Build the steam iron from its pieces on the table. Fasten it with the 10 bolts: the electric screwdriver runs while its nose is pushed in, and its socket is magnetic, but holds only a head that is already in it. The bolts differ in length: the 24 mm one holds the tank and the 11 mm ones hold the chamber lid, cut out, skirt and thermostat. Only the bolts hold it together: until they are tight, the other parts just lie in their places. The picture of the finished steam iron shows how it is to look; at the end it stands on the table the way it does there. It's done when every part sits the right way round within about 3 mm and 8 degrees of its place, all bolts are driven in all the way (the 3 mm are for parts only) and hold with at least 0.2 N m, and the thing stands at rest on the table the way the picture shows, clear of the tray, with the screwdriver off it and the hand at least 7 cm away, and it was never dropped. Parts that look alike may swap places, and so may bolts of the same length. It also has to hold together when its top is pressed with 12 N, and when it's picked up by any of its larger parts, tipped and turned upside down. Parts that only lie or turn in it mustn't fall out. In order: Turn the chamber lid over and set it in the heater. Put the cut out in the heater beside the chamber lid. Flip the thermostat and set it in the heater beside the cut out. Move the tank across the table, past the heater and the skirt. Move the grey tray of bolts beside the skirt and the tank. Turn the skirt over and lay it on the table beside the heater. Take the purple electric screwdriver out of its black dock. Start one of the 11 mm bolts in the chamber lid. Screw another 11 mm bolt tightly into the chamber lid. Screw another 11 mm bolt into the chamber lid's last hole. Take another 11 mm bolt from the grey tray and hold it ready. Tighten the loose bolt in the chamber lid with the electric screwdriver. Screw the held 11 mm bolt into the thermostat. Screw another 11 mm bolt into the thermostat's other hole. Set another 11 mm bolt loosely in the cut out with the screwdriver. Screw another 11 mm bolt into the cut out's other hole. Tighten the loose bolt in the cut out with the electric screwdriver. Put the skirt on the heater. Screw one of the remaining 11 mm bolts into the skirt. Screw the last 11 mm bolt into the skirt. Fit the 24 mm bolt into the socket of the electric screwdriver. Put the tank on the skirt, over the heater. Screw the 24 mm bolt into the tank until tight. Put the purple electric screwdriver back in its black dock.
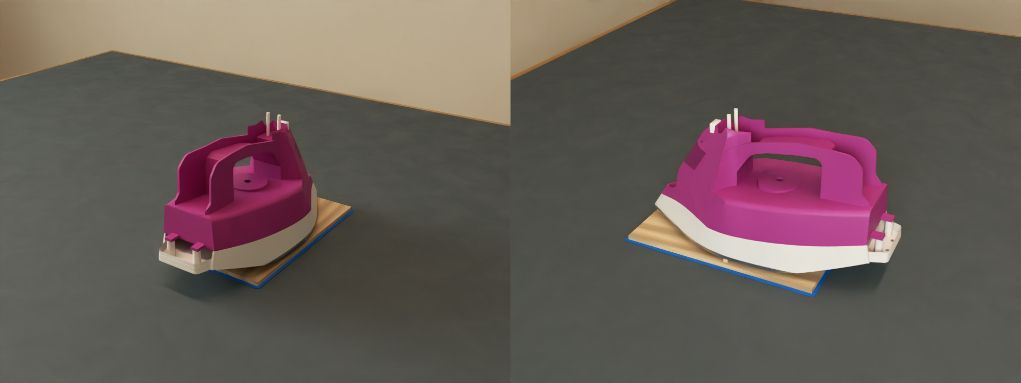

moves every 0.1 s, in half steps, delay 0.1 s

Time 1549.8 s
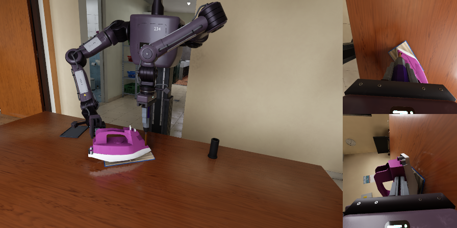C518 R430603447553526419486597522004e367523538 L479579455501600500472500404029e539466460

hold
hold
hold
hold
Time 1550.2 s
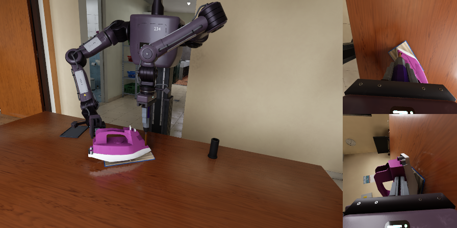C518 R430603447553526419486597522004e367523537 L479579455501600500472500404029e539466460

hold
hold
hold
hold
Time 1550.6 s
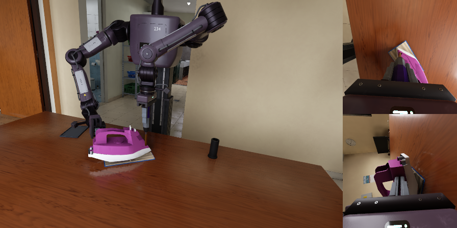C518 R430603447553526419486597522004e367523537 L479579455501600500472500404029e539466460

hold
hold
hold
hold
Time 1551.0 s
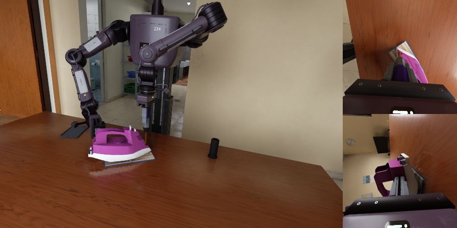C518 R430603447553526419486597522004e367523537 L479579455501600500472500404029e539466460

hold
hold
hold
hold
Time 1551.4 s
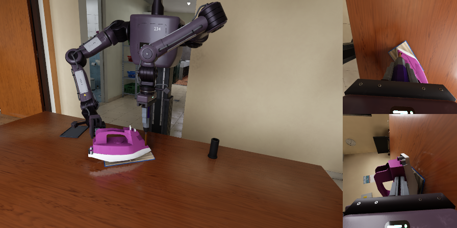C518 R430603447553526419486597522004e367523537 L479579455501600500472500404029e539466460

hold
hold
hold
hold
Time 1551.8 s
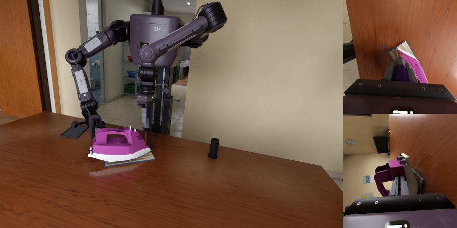C518 R430603447553526419486597522004e367523537 L479579455501600500472500404029e539466460

hold
hold
hold
R501498504 L502498502
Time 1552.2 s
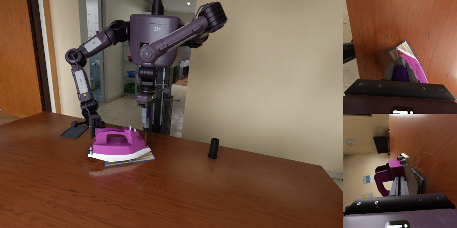C518 R430603447553526419486597522004e367523537 L479579455501600500472500404029e539466460

R494498515 L502488502
R483498526 L502474502
R474488532 L500458502e503474506
R464478533 L501452504
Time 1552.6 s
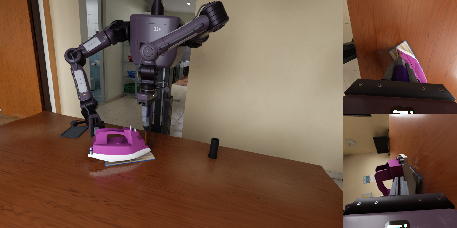C518 R427603450553526419486597522004e365522539 L479576455500600500472500404029e540465460

R448470535 L500458502
R437464541e462454531 L502466500
R433458541 L502468500
R433454541 L502466500
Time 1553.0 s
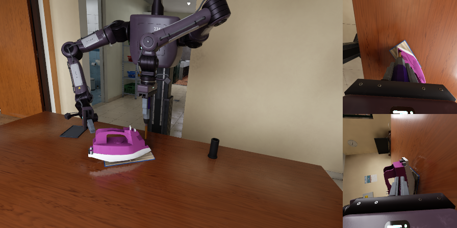C518 R415596459553526419486596522004e358514546 L479567455500600500472500404029e542459462

R437458541 L502468502
R445462538 L503474504e499484504
R459470528 L503484504
R474480518 L502494502
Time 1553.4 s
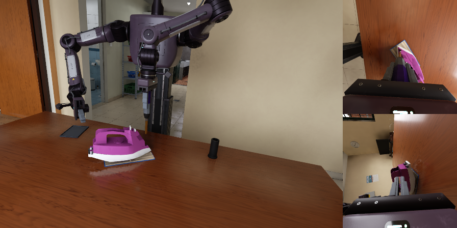C518 R401587467553526419486597522004e351503557 L479562455500600500472500404029e543456463

R489490508
hold
hold
hold
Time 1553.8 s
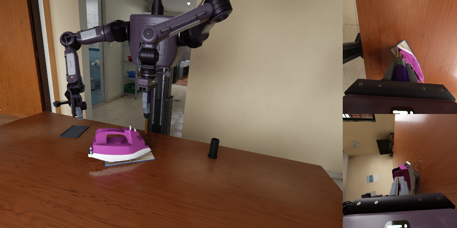C518 R399586468553526419486597522004e350500560 L479562455500600500472500404029e543455463

hold
R500498502
hold
hold
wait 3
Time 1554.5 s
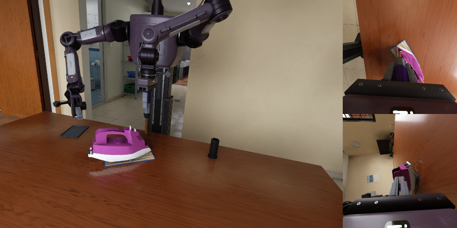C518 R399585468553526419486597522004e350500560 L479562455500600500472500404029e543455463

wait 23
L502490502
L502474502
L502464502
L503464504
L502472502
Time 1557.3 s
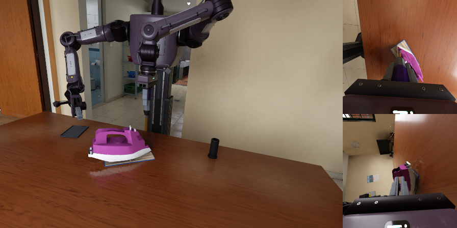C518 R399585468553526419486597522004e350500560 L479557455500600500472500404029e544453464

hold
hold
hold
hold
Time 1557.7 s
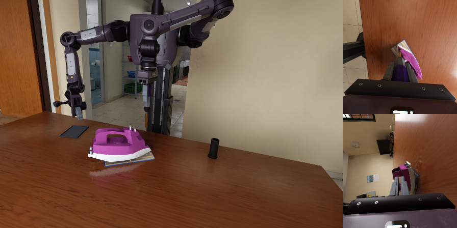C518 R399586468553526419486597522004e350500560 L478554455500600500472500404029e545452465

hold
R502494502 L503492504
R502482502e499484496 L503480504e496480501
R502466502e501468494 L502466502e496464501
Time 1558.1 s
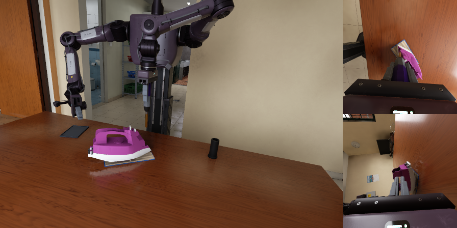C518 R399585468553526419486597522004e350500560 L478553455500600500472500404029e545452465

R502460502e501462494 L502458502e496460499
R504466503e501468496 L504462501e496466499
R504478501 L504476501
R502492502
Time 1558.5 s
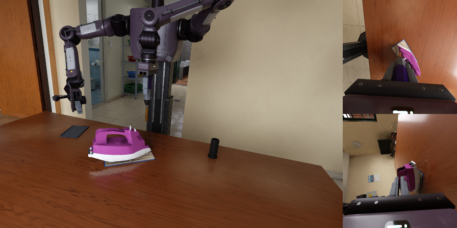C518 R399577468553526419486597522004e350492560 L479546455500600500472500404029e545444465

hold
hold
hold
hold
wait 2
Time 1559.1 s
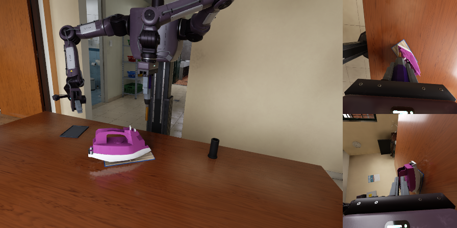C518 R399577468553526419486597522004e350492560 L479545455500600500472500404029e545443465

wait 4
L506498503
L525500503
L549504504
L575508506e560502514
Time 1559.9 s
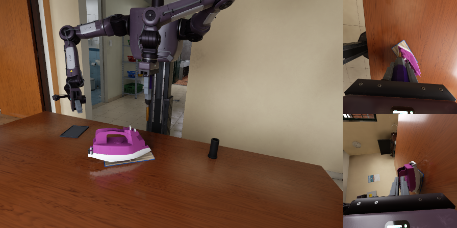C518 R398577468553526419486597522004e350492560 L480546455500600500472500404029e547443465

L592512508
L598514509e586526527
L600514509
L600514509
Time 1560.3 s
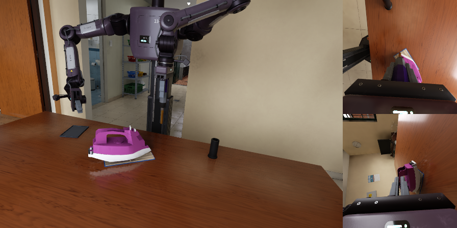C518 R399577468553526419486597522004e350491559 L499549456500600500472500404029e564446470

L600512509
L600512509e587552563
L600514509
L602514509
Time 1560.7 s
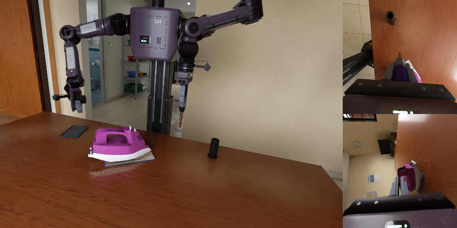C518 R399577468553526419486597522004e350492560 L520552458500600500472499404029e584455483

L600512507
L600514509
L598514509
L592510508e530542575
